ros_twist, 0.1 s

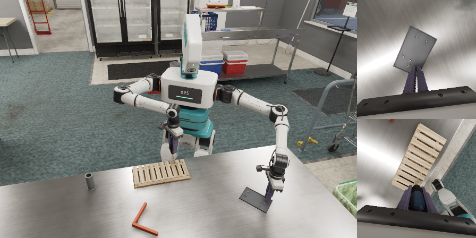R 365 0 142, 0 0 -100, -64 -77 0, 30. L 446 548 24, 0 0 -100, -97 -24 0, 6. Base. Camera 1360 302 1035, -80 -22 -55, -28 96 3

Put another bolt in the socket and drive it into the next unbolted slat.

right_twist: {linear: {x: -0.003, y: 0.001, z: -0.029}, angular: {x: 0.00, y: 0.00, z: 0.00}}
right_gripper: {position: 0.000}
left_twist: {linear: {x: 0.000, y: -0.075, z: 0.014}, angular: {x: 0.00, y: 0.00, z: 0.00}}
left_gripper: {position: 0.000}
cmd_vel: {linear: {x: 0.000, y: 0.000}, angular: {z: 0.00}}
